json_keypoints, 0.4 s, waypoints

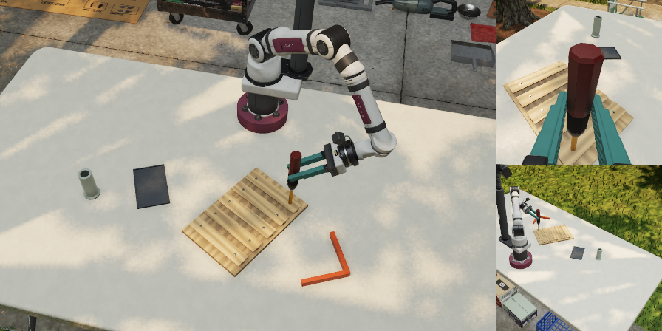R 352 154 167, 25 -87 -43, -96 -27 -1, 28. Camera 1216 227 1241, -62 -14 -77, -23 97 1
{"arm": {"points": [321.7, 258.3, 217.8, 374.6, 160.5, 166.8, 328.8, 147.5, 166.4]}}

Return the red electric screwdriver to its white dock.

{"arm": {"points": [240.9, 234.6, 208.9, 300.2, 138.9, 166.1, 282.7, 133.9, 157.8]}}
